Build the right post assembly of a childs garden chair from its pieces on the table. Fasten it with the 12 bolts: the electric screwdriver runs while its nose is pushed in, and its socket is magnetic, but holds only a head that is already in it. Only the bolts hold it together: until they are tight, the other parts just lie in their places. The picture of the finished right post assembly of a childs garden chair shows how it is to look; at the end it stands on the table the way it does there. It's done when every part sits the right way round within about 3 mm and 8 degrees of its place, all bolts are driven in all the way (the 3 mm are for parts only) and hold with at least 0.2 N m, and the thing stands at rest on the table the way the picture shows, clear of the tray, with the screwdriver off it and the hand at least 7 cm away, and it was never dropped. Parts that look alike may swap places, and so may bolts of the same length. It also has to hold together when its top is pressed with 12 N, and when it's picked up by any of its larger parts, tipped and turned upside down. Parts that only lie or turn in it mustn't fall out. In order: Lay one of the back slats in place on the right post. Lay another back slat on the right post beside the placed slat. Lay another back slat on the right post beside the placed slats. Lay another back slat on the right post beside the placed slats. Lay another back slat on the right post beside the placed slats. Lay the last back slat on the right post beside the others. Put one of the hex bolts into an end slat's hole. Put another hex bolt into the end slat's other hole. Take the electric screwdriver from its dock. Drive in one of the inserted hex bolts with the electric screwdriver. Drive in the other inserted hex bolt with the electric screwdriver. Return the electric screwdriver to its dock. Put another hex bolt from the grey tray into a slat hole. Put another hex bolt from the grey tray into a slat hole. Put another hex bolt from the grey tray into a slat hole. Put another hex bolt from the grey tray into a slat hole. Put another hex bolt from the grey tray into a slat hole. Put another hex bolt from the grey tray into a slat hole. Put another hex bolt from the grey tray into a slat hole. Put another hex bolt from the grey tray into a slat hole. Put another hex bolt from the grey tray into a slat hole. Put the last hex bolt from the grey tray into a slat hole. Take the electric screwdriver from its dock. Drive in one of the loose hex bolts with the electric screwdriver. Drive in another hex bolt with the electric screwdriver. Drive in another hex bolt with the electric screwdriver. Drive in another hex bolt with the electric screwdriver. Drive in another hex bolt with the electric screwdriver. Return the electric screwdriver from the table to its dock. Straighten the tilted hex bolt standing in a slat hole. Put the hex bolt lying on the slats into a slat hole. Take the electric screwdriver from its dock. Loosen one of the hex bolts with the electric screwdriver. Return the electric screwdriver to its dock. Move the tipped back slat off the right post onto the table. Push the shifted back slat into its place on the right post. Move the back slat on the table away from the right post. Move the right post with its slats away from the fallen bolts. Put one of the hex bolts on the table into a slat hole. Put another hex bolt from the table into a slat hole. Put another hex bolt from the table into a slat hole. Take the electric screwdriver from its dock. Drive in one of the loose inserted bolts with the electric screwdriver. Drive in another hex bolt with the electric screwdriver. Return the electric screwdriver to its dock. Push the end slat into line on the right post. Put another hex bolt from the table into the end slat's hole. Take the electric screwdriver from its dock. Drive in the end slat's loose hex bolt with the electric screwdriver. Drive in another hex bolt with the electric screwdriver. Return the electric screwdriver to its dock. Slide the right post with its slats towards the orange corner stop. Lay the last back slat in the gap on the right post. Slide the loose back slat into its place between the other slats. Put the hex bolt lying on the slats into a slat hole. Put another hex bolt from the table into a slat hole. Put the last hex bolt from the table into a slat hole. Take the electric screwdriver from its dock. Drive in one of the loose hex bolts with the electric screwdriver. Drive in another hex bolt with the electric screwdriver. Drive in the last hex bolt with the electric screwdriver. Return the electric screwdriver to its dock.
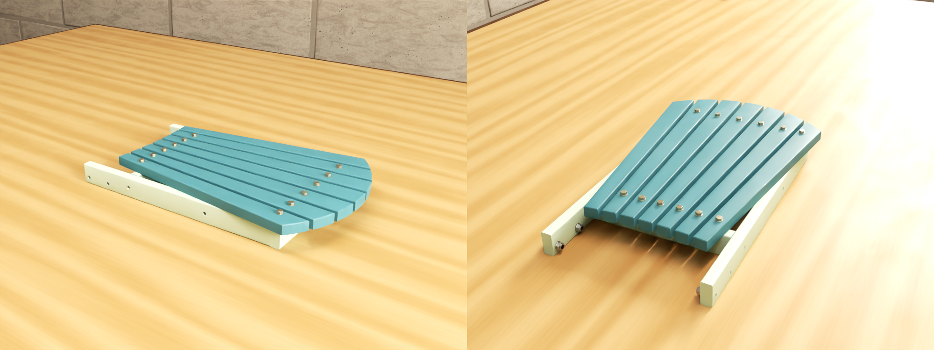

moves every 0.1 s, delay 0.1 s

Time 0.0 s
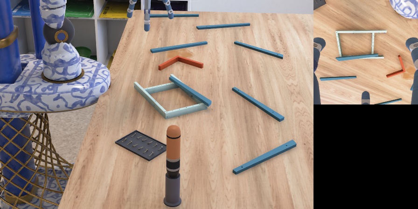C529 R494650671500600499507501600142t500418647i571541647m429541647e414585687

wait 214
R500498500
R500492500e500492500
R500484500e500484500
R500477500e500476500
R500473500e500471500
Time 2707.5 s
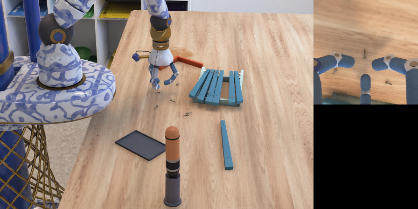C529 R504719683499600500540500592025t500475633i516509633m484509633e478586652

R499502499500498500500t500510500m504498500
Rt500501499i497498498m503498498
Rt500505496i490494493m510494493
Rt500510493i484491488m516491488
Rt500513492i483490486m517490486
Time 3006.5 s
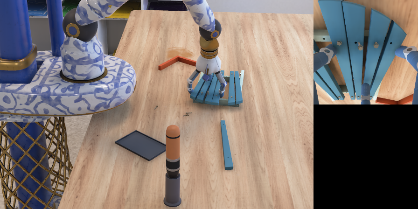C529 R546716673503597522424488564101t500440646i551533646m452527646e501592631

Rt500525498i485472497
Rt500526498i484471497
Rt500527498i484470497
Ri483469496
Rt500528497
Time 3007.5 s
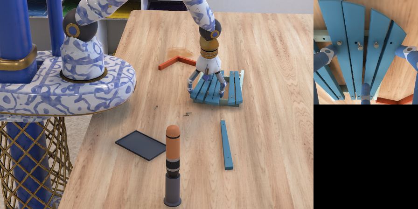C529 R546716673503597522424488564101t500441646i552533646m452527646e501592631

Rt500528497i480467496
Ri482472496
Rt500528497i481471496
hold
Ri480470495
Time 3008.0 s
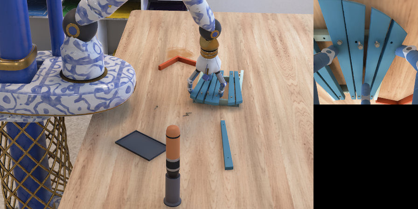C529 R546716673503597522424488564099t500442647i552531646m452527646e501592631

Rt500529496i479469495
hold
Ri478468494
Rt500530496i477467494
hold
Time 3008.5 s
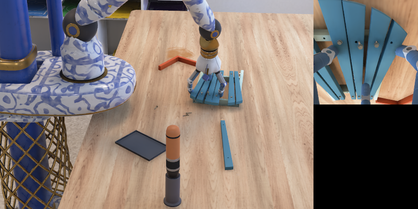C529 R546716673503597522424488564099t500442646i552531646m452527646e501592631

Rt500531496i476466493
R500500500
Ri475465493
Ri474465492
Rt500532495i474464492
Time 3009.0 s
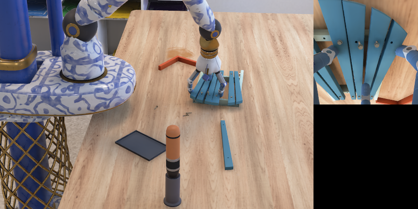C529 R546716673503598522424488564099t500443647i552531646m452527646e501592631

Ri473464491
Ri472463491
Rt500533495
Rt500532495m498501500
Rt500526498i477464494m493504500
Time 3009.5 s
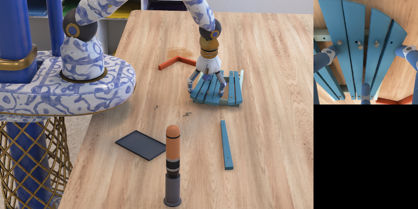C529 R546716673503598522424488564099t500443647i552531646m452528646e501592631

Rt500524499i479465495m493505500
Rt500523499
Rt500522499i480466495
Rt500521499i481466496
Rt500521499i481467496m499500500
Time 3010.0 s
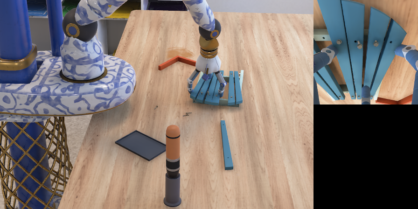C529 R546716673503598522424488564105t500441647i552530647m445532646e501592631

Rt500520499i482467496
Rt500519499i482468496
Rt500517500i483468496
Rt500516500i483469496
Rt500515500i484470497
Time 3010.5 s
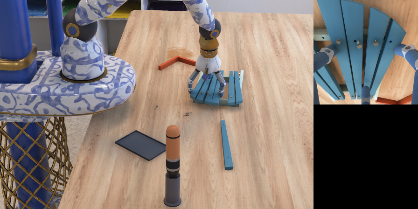C529 R546716674503598522424488564106t500440647i552529647m445532647e501592631

Rt500514500
Rt500513500i485471497
Rt500512500i486472497
Rt500511500i486473497
Ri487474497
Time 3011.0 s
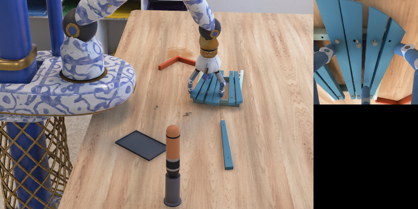C529 R546716674503598522424488564107t500439647i553528647m445532647e501592631

Rt500510501i487475498
Rt500510501i487477498
Rt500510501i488478498
R501501498t500511501i487478498m501499500
Rt500505501i492482500m496502500
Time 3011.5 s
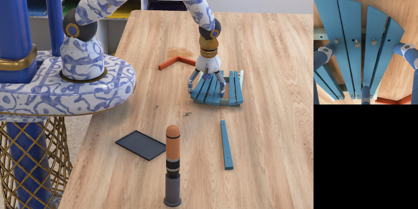C529 R546716674503598522424488564108t500437647i553527647m445532647e501592631

Rt500497501i497485501m493504500
Rt500495501i499487501
Rt500494501i500488501
Rt500495500i502490501
Rt500495499i502495500
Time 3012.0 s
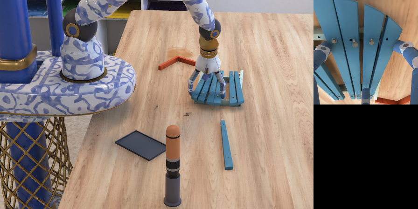C529 R546716673503598522424488564120t500429648i557523649m438536647e501592631

Ri502498500
Rt500501499i501500499m501500500
Rt500498499i507504500m496502500
Ri508506499
Ri507509499
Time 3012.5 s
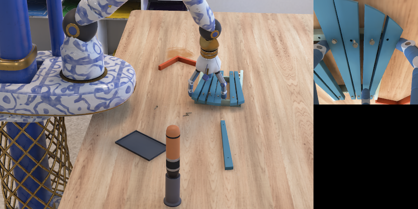C529 R546716673503598522424488564130t500426647i564527648m435537647e501592631

Rt500498500i502510498
Rt500498500
Ri500505499
R500497500t500498499
R500494500i500501500
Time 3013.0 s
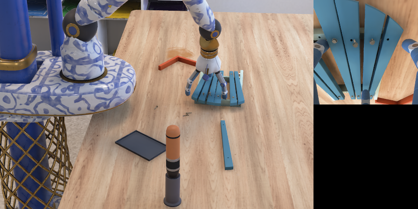C529 R546716673503598522424488563135t500425647i566537647m434538647e501592631

R500489500
R500484500t500502500m501500500
R500480500t500503501i498499501m502499501
R499479500t500509502i490494502m510494502
R497483496498505502500t500515503i481489504m519489504
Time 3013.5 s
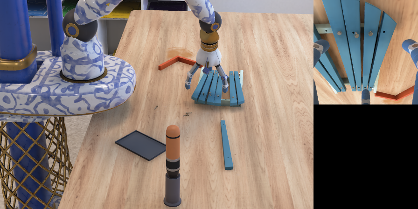C529 R546707673503598522424488564130t500427647i563536648m437536647e497587630

R493489491495514506500t500523502i470483502m530483502
R490494488493520508500t500518501i477487500m523487500
R489495487492522508500t500518498i477487496m523487496
R488496486491523508500t500522494i480488491m520488491
R488496486490523507500t500493498i508505498m492505498
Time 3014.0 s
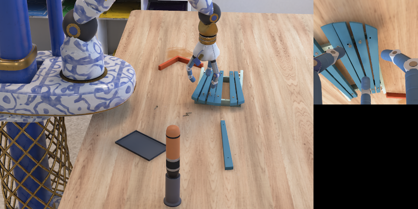C529 R542704668498599511447490584060t500455648i530517648m470517648e493583635

R488495486490523506500t500482500i514508501m486508501
R488495486490522506500t500490501i511507502m488507502
R490495487490521505500t500508499i503502500
R491496489490519504500t500512500
R493497493493513502500t500507500
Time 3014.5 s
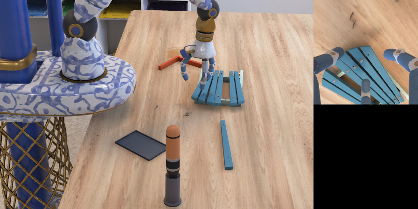C529 R536701659490599494488504599072t500455647i537522647m463522646e490580645

R497498497496506501500
R500499499
hold
hold
hold
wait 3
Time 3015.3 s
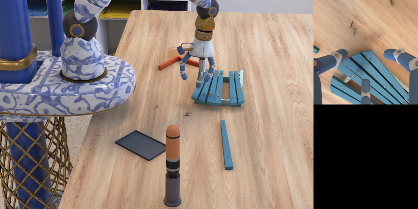C529 R535701658489599491493508599070t500457647i538522647m463522646e489579646

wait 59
Rt500498501i502501501m498501501
Rt500487503i511506503m489506503
Rt500473503i522512503m478512503
Rt500469499i525514500m475515500
Rt500476497i523513497m477514497
Rt500487497
Rt500493498m493504498
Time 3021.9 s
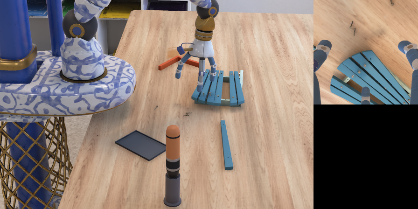C529 R535701658489599491493508599139t500422648i567538648m433539648e489579646

hold
hold
Rt500501500
hold
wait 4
B499502500
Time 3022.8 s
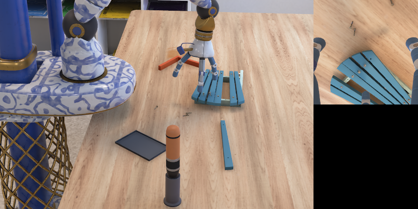C529 R535701658489599491493508599142t500418646i571541647m430541647e489579646

B498507500
B496515500
B494522500
B492529500
B491535500
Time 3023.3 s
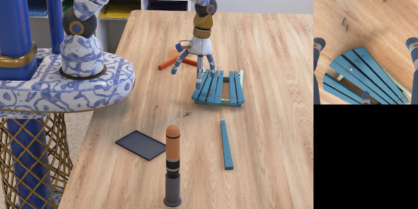C529 R533701667489599492493508599142t500418646i571541647m430541647e488579655

B490540500
B489543500
B488545500
B488546500
B488546500
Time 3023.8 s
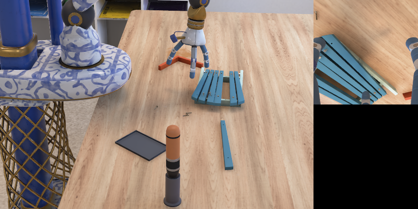C529 R529701690489599491493508599142t500418646i571541647m430541647e483579678

B488544500
B489541501
B490537501
B492531500
B494524500
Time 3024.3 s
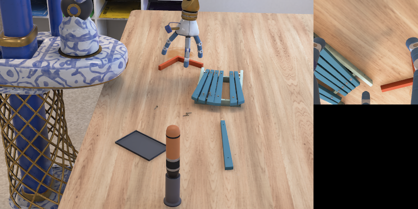C529 R525701711489599491493508599142t500418646i571541647m430541647e479579698

B495517500
B497510500
hold
hold
hold
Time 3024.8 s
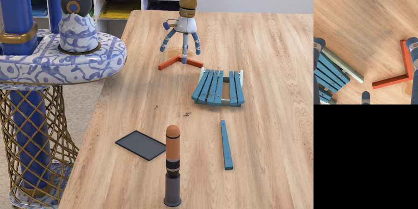C529 R524701715489599491493508599142t500418646i571541647m430541647e479579703

hold
hold
hold
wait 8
R499500498t500503500i498499500m502499500
R497501490t500505500i496498500m504497500
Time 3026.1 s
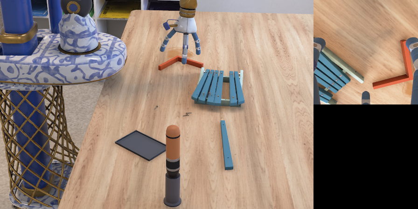C529 R524701715489599491493508599142t500419647i571541647m430541647e478579703

R495501480501499499500t500507500i494497500m506496500
R492502470501498498500t500510500i491495500m508495500
R490502462502498498500t500504502i494497502m506497502
R488503455502498498500t500512502i484491503m516491503
R488504449502497498500t500521502i472484502m529483502
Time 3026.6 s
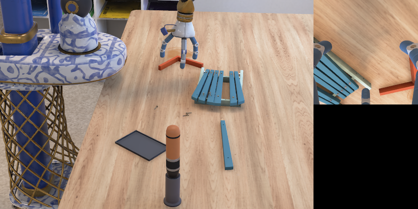C529 R522702703491599493491506599126t500429647i561536648m439535647e476578697

R487504446501497498500t500525500i468481499m532481499
R486504446501497498500t500521498i474485495m526485495
R486503447501498497500t500492498i514508497m486508497
R487503448502498497500t500480498i527515498m473516498
R488504451502497498500t500478498i528516499m471517499
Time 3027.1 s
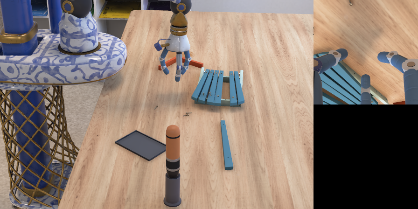C529 R517704676495600496486503599061t500454648i531518647m470517647e471577683

R489504454501497498500t500489499
R490504459500498498500
R490505464500499498500m498501500
R492506469500499498500
R493507475500499499500
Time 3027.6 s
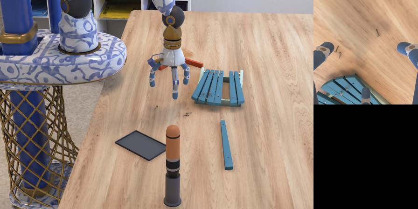C529 R512707651499600499482500598119t500432647i558533646m441534646e466580668

R495509483
R498511489
R499508495
hold
hold
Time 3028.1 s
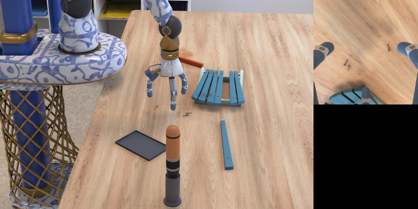C529 R511711644500600500481500598119t500432647i558533646m441534647e467583664

hold
hold
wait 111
R500498500t500506500i496498500m504498500
R498495502i495497500m505497500
R496492504500499500500t500509500i492495500m508496500
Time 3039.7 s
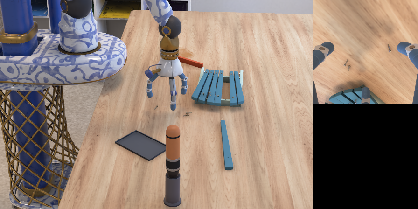C529 R511711644500600499481501598117t500434647i558533646m442534647e467583664

R494492507500497500500t500508500i495497500m505497500
R492494509500493500500t500507500i493496500m507496500
R491497511500488500500t500505500m510494500
R489499513501484500500t500505500i492496500m511494500
R489502513501483500500t500506500i489494499m511494498
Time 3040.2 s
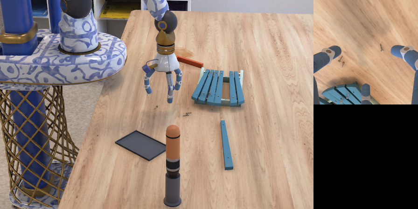C529 R507708649500600499469501595091t500446647i547527646m455526646e462579667

R489506512500485500500t500507500i489494497m510494494
R492510510500489500500t500506500i490494493m510494491
R494512508500493500500t500510495i489494488m507495491
R495512505t500511491i490494490m508495492
R496512504t500511488i490494494
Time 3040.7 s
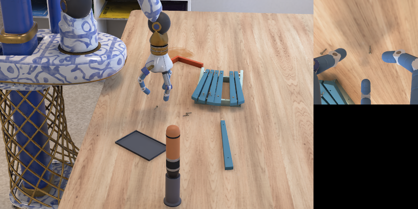C529 R502711653500600500450501587061t500456646i532518639m469518638e462579667

R497511503t500512491i491495498m508495497
R498511502i491495499m508495499
R499510501t500506498i495497499m511494499
R499509501t500504499i493496500m511494500
R499507501t500505500i495497500m505498500
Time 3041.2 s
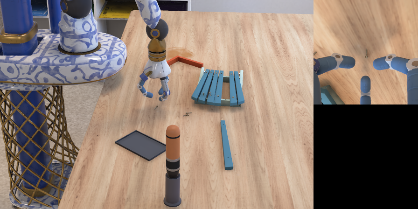C529 R501718655500600500450500586029t500473633i518511633m483510633e466582665

R499505501t500509500i496497500m505498500
Rt500512500i496497500m503498500
R500501500t500502498i496497497m505497497
Rt500505495i488493492m511493492
Rt500509492i483491487m516491487
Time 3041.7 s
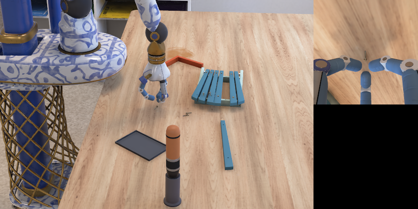C529 R500720655500600500450501587012t500484632i512506632m489506632e467583665

Rt500512493i484491488m515491488
Rt500507497i488495492m511495492
Rt500496505i505506505m495506505
Rt500498504
hold
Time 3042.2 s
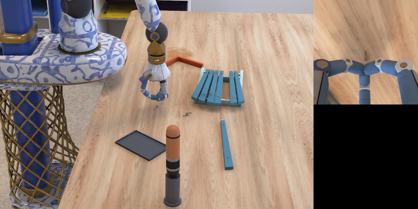C529 R500720655500600499450501587005t500487631i508504631m492504631e467583665

hold
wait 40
R500501500
R500505500
R500510500
R500512500500501500500
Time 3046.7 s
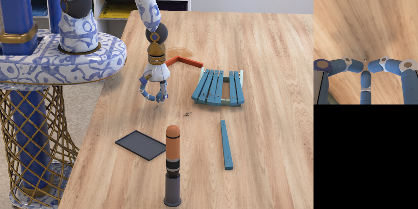C529 R500720655500600499450501587009t500487632i511506633m490506632e468584664

R500512500
R500510500
R500507500
hold
hold
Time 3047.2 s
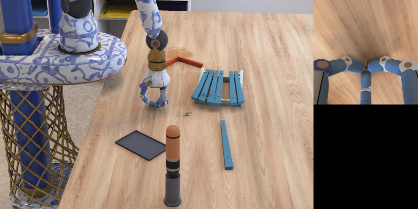C529 R500726655500600500451500587009t500487632i511506633m490506632e472588663

hold
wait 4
R500501500
hold
R500501500
hold
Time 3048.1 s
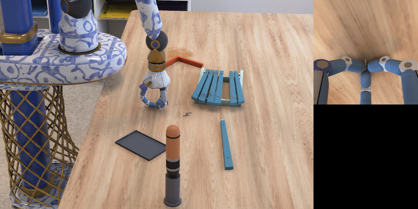C529 R500727655500600500451501587009t500487632i511506633m490506632e473588663

R500501500
R500501500
R500501500
R500501500
hold
hold
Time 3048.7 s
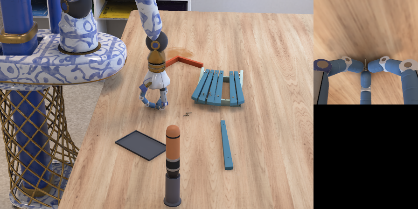C529 R501727655500600500451501587009t500487632i511506633m490506632e473588663

R500501500
hold
R500500500
hold
hold
hold
hold
hold
hold
Rm499500501
Ri500500501
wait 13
Ri501500500
hold
Rt500502500i498499500m501499500
Rt500505500i496498500m504498500
hold
Rt500504500i496497500m504498500
Rt500500499i499499499m501499499
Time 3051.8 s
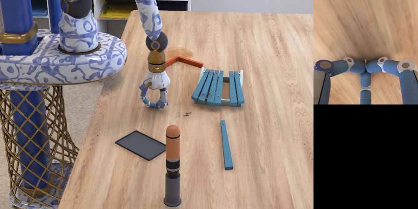C529 R501727655500600500451501587002t500491632i508505633m492505633e473588663

Rt500501498i497498497m503498497
Rt500503497i494497495m506496495
Rt500505497i493497495m507496495
Ri494497496
R500500501
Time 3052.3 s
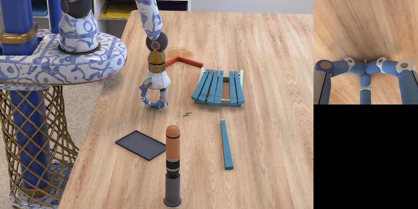C529 R501727655500600499451501587000t500492631i507504631m493504632e473588663

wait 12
Ri495496496
hold
hold
hold
hold
hold
hold
hold
hold
hold
Rm507497495
hold
hold
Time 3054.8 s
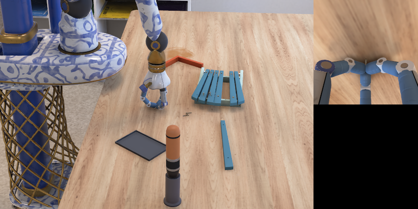C529 R501727655500600499451501587000t500492631i507504632m493504632e473588663

hold
hold
hold
Ri495496497
hold
hold
Rt500504498
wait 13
R500498500t500503498i496496497m506497495
R500492500i497496497
R501484500
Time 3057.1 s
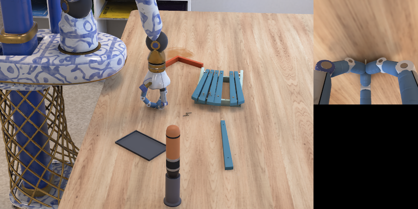C529 R501727655500600500451501587000t500492632i507504632m493504632e472587663

R503476501i497497498m505497496
R507471502
R514466504t500502498i498497498
R520466505500504501500
R525476506500514501500m505498496
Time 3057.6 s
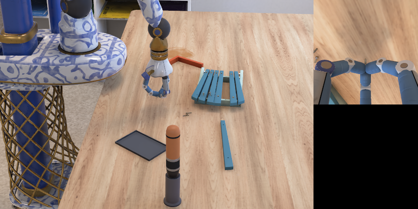C529 R504714656501600499451501587000t500491632i507504632m493504632e465581667

R529487507499525500500
R530494507499531500500t500503498i497499498m504498497
R530497508499534499500m503498498
R529499507498534499500
R529500507498534499500
